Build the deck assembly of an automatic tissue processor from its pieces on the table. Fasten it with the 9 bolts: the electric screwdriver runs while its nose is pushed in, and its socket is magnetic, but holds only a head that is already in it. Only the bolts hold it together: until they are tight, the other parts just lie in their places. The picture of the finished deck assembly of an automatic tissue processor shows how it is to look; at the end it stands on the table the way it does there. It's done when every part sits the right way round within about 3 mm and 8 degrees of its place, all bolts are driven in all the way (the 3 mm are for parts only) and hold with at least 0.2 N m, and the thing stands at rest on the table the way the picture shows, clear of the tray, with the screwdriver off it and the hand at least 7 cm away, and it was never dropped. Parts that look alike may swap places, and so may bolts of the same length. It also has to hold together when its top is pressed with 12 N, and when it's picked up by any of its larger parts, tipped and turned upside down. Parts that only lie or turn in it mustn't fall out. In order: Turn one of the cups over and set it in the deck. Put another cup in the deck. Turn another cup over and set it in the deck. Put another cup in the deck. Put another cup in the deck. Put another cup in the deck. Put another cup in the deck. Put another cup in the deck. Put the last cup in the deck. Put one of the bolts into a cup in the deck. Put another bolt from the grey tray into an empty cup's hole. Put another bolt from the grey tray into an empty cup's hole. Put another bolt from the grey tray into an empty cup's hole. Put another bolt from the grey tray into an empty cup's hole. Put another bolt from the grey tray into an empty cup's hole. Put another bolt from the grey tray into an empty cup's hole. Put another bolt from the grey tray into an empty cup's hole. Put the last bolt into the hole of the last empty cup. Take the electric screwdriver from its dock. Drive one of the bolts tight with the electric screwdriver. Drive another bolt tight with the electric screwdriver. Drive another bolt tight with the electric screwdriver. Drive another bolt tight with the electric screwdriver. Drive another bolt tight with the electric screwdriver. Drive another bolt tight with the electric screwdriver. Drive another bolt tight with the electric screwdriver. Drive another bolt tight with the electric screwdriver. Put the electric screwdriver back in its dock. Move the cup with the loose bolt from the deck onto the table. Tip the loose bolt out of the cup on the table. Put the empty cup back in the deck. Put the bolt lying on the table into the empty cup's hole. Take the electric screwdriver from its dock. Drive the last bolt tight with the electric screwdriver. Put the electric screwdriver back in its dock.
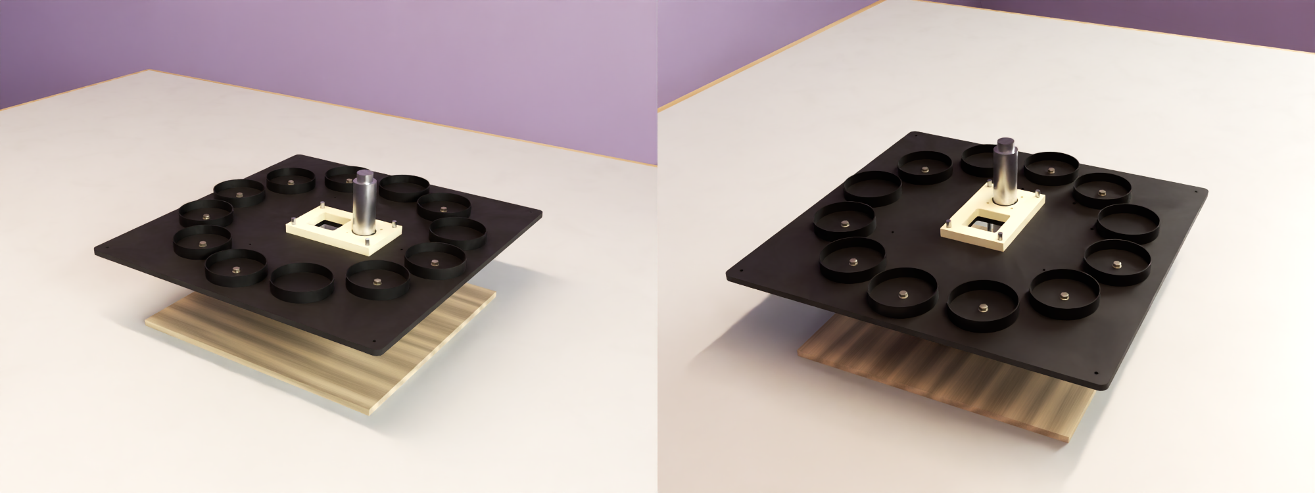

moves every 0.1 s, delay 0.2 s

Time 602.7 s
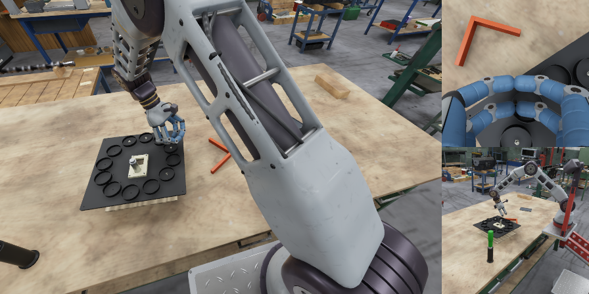C548 R458622368538591484462500408000t519493630i518506630m482508631r482492631e484507322 E484548

R455502493505501513500
R455502494505500512500
R454503495505500512500
R453505494505501513500
R454506493505501513500
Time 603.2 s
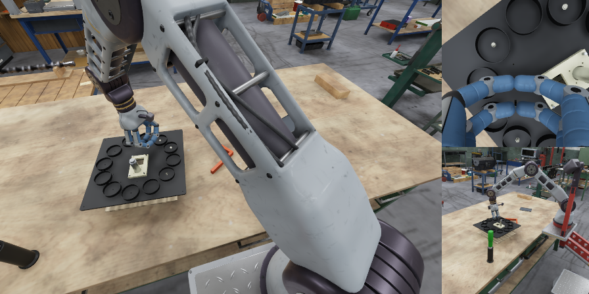C548 R433623366517598493461500408000t519493630i518506630m482508631r482492631e479507317 E484548

R454508492505501512500
R460509493504500511500
R471507495503500508500
R483504497502500505500
R493503499
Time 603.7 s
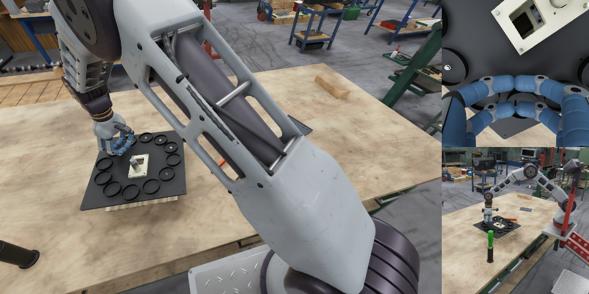C548 R409627363496600501460500408000t519493630i518506630m482508631r482492631e472510313 E484548

hold
hold
hold
R500500500
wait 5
R500501500
R500503500500498500500
R500505500
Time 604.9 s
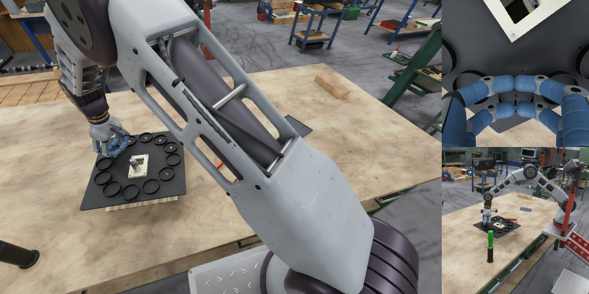C548 R406628362493600503460500408000t519493630i518506630m482508631r482492631e471511313 E484548

R500505500500499499500
R500503500
hold
hold
hold
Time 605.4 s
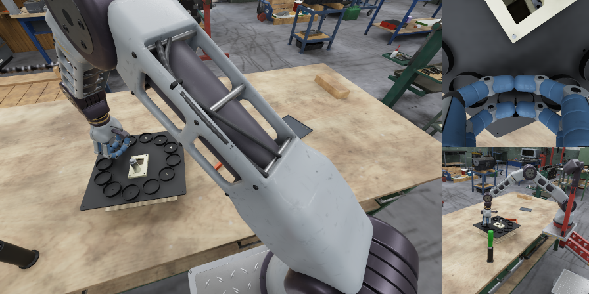C548 R406630362494600502462500408000t519493630i518506630m482508631r482492631e470513313 E484548

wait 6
R500501500
hold
R500502500
R500501500
hold
R500500500
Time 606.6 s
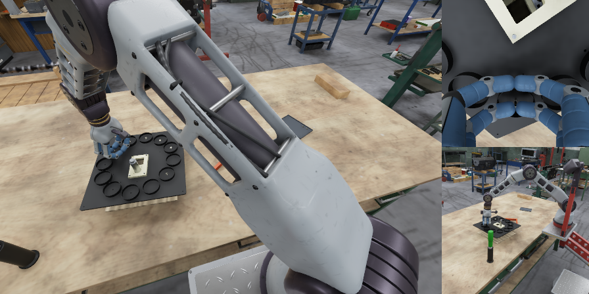C548 R406630362494600502462500408000t519493630i518506630m482508631r482492631e470513313 E484548

R499501500
hold
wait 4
R500501500
hold
hold
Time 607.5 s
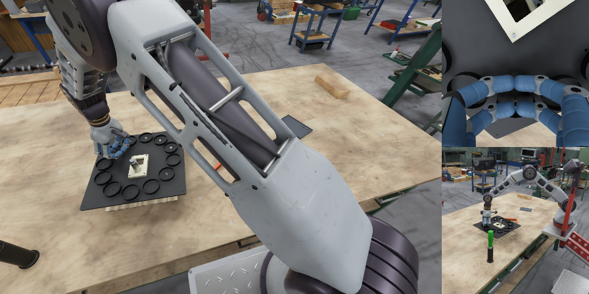C548 R406631362494600502462500408000t519493630i518506630m482508631r482492631e470513313 E484548

hold
hold
R501500501
R501501501
hold
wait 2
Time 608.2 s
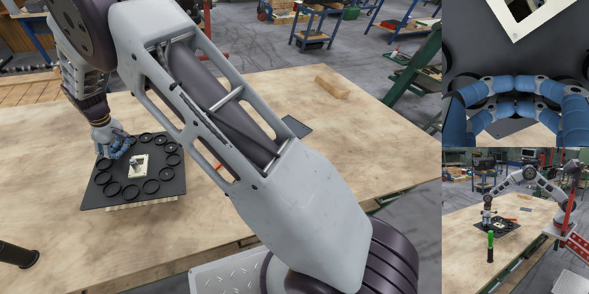C548 R406631362494600502462500408000t519493630i518506630m482508631r482492631e470513313 E484548

R500501500
hold
hold
hold
hold
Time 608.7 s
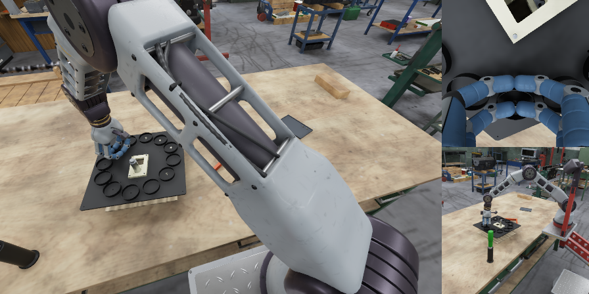C548 R406631362494600502462500408000t519493630i518506630m482508631r482492631e470514313 E484548

hold
hold
hold
hold
Rt500499500i500500499m500498499r500502499
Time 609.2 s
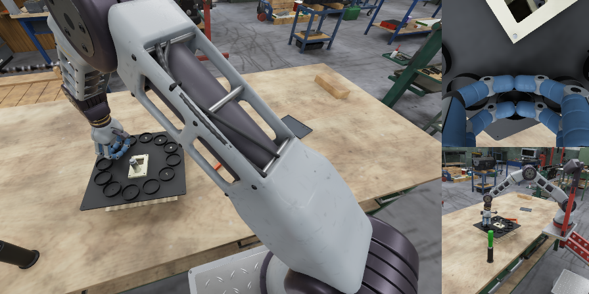C548 R406631362494600502462500408000t519493630i518506630m482508631r482492631e470514313 E484548

Rt500498500i500503500m500501499r500499499
Rt500497501i500505501m500503500r500497500
hold
hold
hold
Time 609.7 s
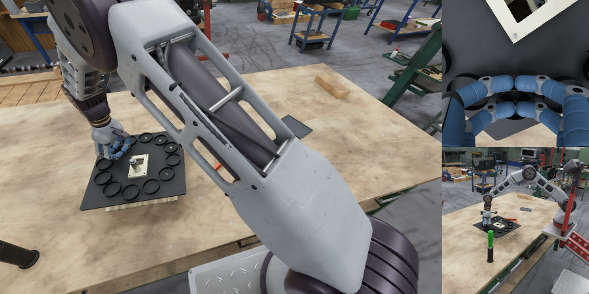C548 R406631362494600502462500408001t519491630i518508630m482509630r482491630e470514313 E484548

R500498500
R500497500
R500495500
R500494500
hold
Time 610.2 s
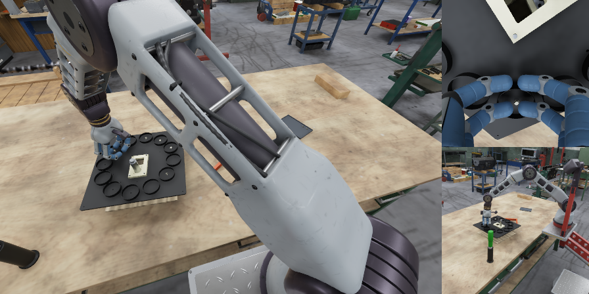C548 R406631362494600502462500408005t519490631i518511631m482511631r482489631e470513313 E484548

hold
hold
hold
hold
hold
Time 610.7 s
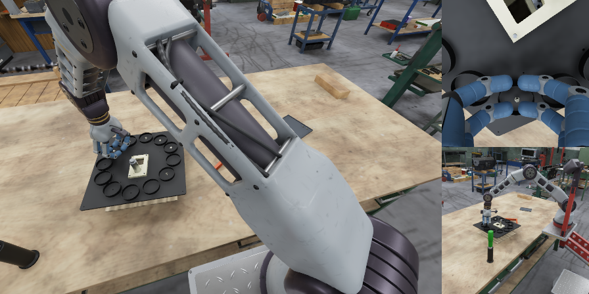C548 R406629362494600502462500408005t519490631i518511631m482511631r482489631e470512313 E484548

hold
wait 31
R501499500
R503495501500501500500
R507490503500503500500
R516490506500508500500
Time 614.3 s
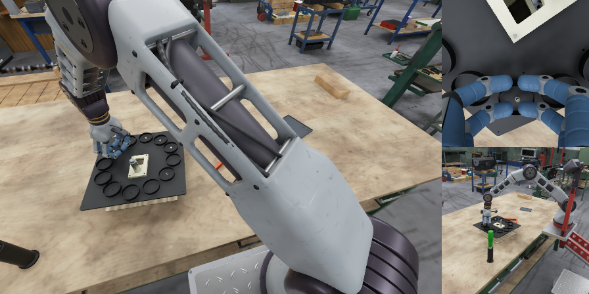C548 R406629362494600502461500408005t519490631i518511631m482511631r482489631e470512313 E484548

R524493508499513499500
R530495510499516499500
R533496511499518499500
R536496513499519499500
R539497514499520499500
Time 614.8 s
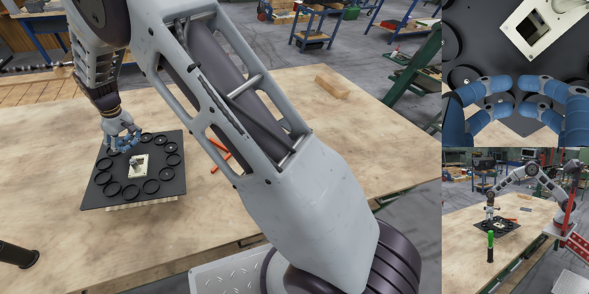C548 R418625366495600503443500418005t519490631i518511631m482511631r482489631e476507314 E484548

R542496515498522499500
R543496514498523499500
R544497515499523499500
R544498515499523499500
R543498517498523499500
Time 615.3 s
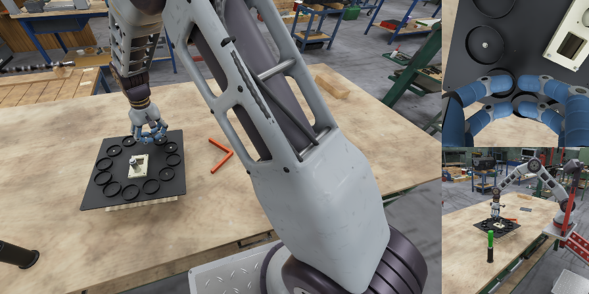C548 R439623373497600501416498446005t519490631i518511631m482511631r482489631e487500317 E484548

R543499517498522500500
R543499517498522500500
R544499516498523500500
R544499517499523500500
R544500518499523500500
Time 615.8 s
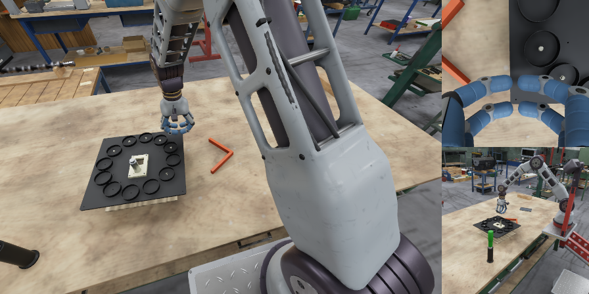C548 R463622382497600499401497485005t519490631i518511631m482511631r482489631e500497322 E484548

R544500518498523500500
R544500517498523500500
R544499518499523500500
R543500519499523500500
R544502519499522501500
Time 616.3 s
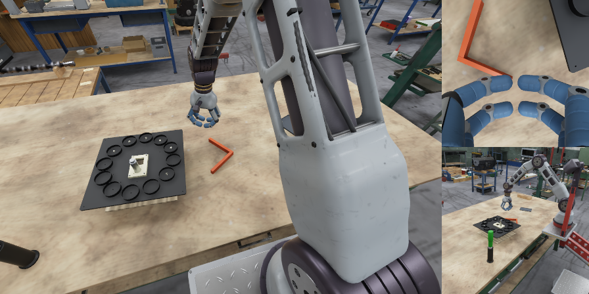C548 R487622391496600497404497528005t519490631i518511631m482511631r482489631e512495327 E484548

R545504519499522501500
R545505518499523501500
R544506517499523501500
R543508518499522501500
R542510519499522501500
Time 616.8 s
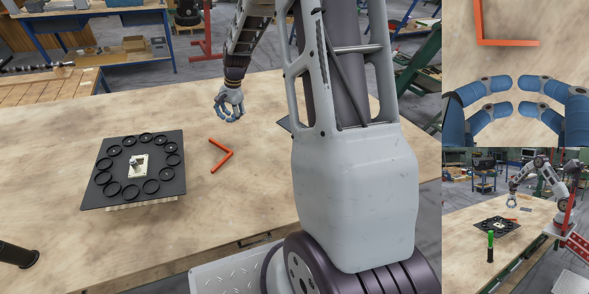C548 R510624400492600497424496565005t519490631i518511631m482511631r482489631e525497332 E484548

R541511519500522501500
R541511520500522501500i500499500m500499500r500501500
R542515520500522501500
R543517520500522501500
R543518519500521501500
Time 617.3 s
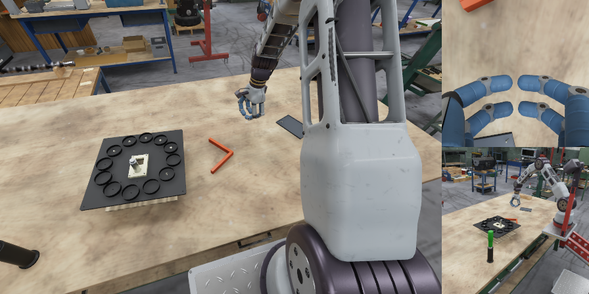C548 R533629410489599500457496590005t519489631i518510631m482510631r482489631e538503339 E484548

R541521519500520501500
R540522518501520501500
R540523518501521501500
R540522518501521501500
R539522517501520501500
